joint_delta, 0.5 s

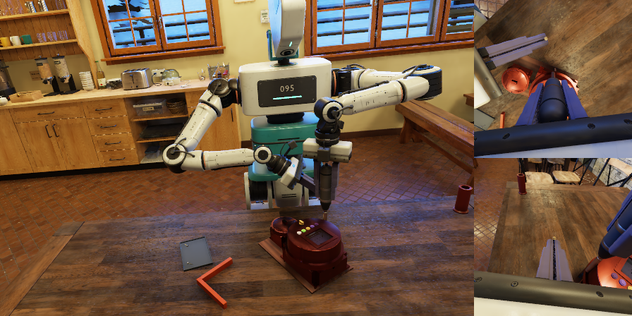R joints 50 35 -88 126 -150 38 25, 326 106 151, 22 81 -55, 97 -26 0, 2. L joints 97 28 -98 107 94 -83 51, 416 76 212, 2 -2 -100, 46 89 0, 36. Torso joints 404. Base. Camera 1256 -121 718, -91 -7 -40, -3 99 -10

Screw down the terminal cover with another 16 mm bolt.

R500500500500500500500498 L541506541498551453493464 B500500500
